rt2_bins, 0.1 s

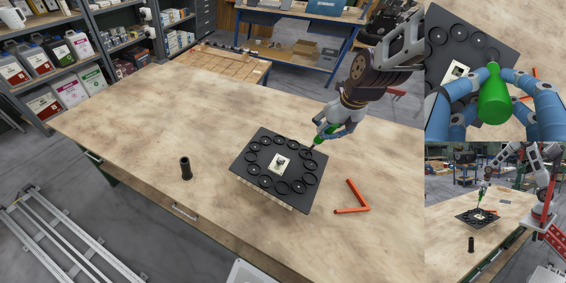R 791 111 273, 27 0 -96, 40 -91 12, 11, tips 21 -14 144, 18 13 145, -18 4 141, -18 -5 142. Base. Head 30 48. Camera 248 229 684, 58 33 -74, 50 -87 0

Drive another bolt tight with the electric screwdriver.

0 127 127 130 128 128 128 255 128 128 128 128 128 128 128 128 128 128 128 128 128 128 128 128 128
